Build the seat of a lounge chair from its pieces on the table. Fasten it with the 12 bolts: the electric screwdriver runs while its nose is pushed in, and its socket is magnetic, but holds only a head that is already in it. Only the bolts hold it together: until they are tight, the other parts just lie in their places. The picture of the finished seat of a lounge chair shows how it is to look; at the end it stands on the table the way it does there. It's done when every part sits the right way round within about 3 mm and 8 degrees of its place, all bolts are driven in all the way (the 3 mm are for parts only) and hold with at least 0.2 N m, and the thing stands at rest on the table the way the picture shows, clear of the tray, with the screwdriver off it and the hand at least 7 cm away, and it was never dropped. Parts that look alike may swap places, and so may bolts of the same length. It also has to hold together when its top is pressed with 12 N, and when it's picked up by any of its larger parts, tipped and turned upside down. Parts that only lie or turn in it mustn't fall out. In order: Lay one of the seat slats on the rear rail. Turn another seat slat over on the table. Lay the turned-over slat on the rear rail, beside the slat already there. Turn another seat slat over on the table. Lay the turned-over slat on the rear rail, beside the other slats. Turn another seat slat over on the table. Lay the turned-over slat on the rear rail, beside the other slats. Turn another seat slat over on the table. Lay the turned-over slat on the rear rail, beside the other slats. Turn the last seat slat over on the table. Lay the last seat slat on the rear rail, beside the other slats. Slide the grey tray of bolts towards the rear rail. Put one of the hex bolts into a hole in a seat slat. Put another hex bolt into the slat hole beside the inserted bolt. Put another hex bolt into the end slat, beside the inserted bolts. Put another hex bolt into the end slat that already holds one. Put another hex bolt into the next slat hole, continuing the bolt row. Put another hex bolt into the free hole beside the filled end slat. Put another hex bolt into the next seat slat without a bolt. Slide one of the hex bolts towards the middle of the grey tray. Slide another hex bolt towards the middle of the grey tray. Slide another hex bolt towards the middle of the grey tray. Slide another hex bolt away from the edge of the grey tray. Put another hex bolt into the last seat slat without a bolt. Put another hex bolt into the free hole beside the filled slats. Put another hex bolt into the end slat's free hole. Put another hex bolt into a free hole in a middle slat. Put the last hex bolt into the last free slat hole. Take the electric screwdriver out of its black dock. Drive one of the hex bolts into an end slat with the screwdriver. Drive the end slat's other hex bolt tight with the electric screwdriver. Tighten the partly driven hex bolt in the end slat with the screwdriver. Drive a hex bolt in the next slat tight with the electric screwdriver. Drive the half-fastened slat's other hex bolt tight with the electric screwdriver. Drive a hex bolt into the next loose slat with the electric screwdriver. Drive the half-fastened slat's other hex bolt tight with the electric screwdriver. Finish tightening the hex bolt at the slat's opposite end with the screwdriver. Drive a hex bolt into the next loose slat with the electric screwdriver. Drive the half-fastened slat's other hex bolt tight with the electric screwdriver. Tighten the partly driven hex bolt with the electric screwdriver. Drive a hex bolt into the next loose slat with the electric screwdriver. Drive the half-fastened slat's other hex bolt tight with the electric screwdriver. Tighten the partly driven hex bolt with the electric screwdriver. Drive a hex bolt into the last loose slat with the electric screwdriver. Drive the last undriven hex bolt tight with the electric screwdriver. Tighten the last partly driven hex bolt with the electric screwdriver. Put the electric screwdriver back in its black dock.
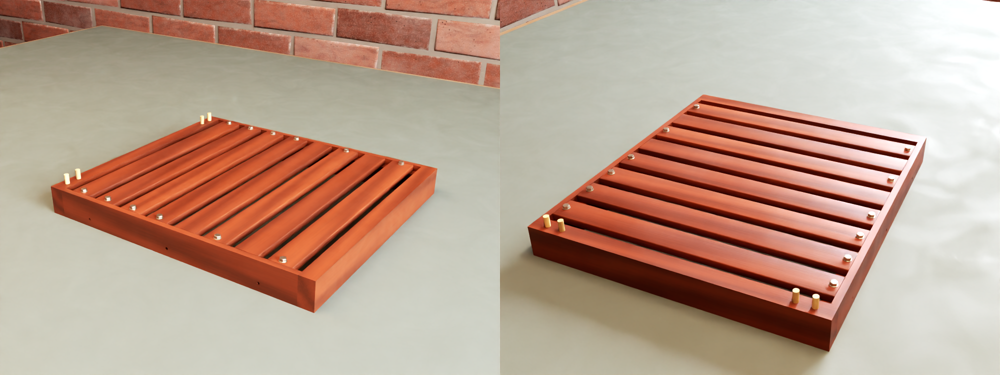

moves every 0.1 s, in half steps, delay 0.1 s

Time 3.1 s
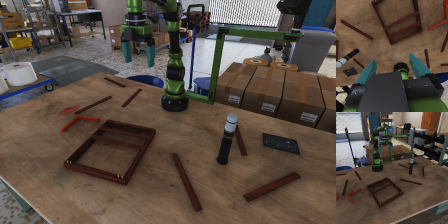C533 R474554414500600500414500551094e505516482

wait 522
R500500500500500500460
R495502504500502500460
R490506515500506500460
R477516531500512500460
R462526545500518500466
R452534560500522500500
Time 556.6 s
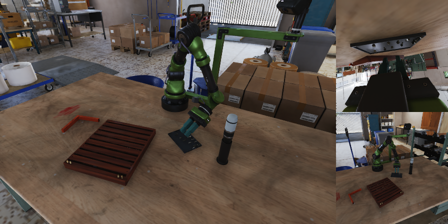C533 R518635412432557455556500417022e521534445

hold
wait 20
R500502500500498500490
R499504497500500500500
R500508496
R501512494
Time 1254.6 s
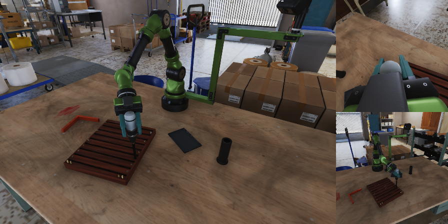C533 R470600368520558421403500476041e491522468

hold
hold
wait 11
R500512500
R500508500
R500502500
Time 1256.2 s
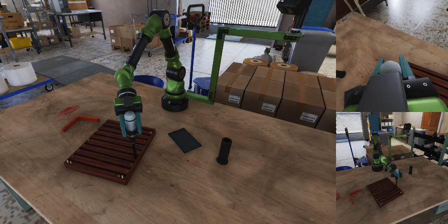C533 R470600368520558421403500476041e491522468

R497498501499500497500
R491500504498500492500
R482502508494500486500
R471502512492500477500
R461502513490500472500e452520497
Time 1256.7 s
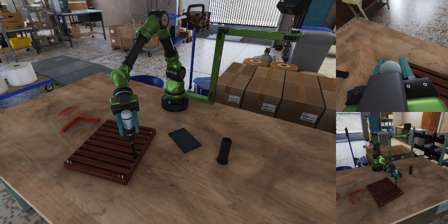C533 R467599369524554420403507475041e489523468

R458504516489500469500
R459504517486500470500
R466504513489502474500
R474502511492502480500
R486494506495500488500
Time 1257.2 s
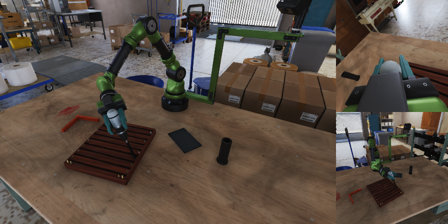C533 R456599373536538415408529474041e477528468

R495486504499500497500
R509486505504500509500
R525488504507500517500
R541490504509500525500
R549494506514500530500
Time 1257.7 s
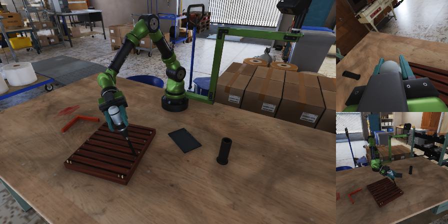C533 R459596374534541416406524474041e479527469

R554492506514500533500
R551490507514500530500
R538492505509500521500
R523496503506498514500
R512498504
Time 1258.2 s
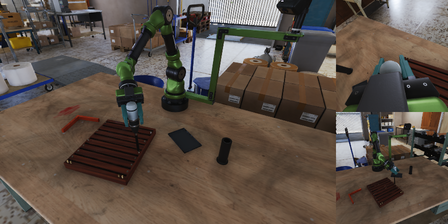C533 R471595376521557421403502476041e494519475

hold
hold
hold
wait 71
R498502499
R498506499
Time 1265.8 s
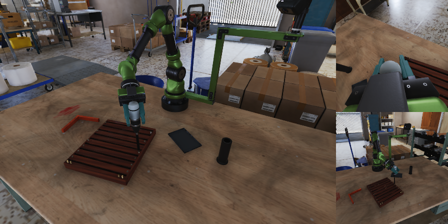C533 R472595376521558421403500475041e496518476

R498506499
R500506500
R500504500
R502504501
hold
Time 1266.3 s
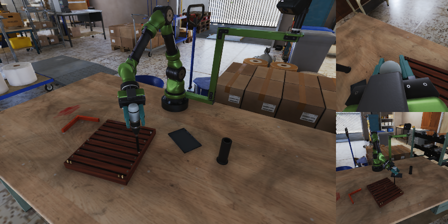C533 R472596376521558421403500475041e495519475

hold
R499500502
R498502499
hold
hold
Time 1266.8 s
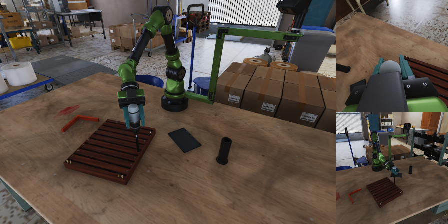C533 R472597376521558421403500475041e494519475

hold
hold
hold
R502500501
hold
hold
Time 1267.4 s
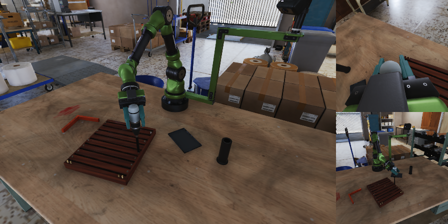C533 R472597376520558421403500475041e494519475

hold
R500502500
hold
R500504500
hold
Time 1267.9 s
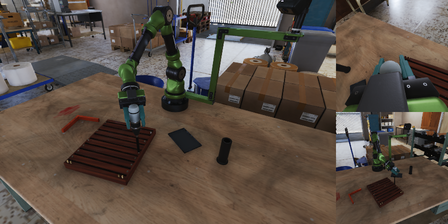C533 R472597376520558421403500475041e494519475

hold
hold
hold
hold
hold
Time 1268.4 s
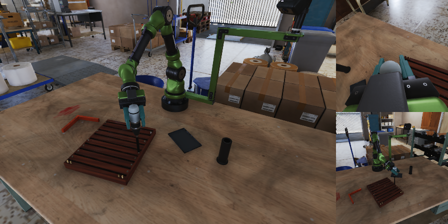C533 R472597376520558421403500475041e494519475

hold
hold
hold
hold
hold
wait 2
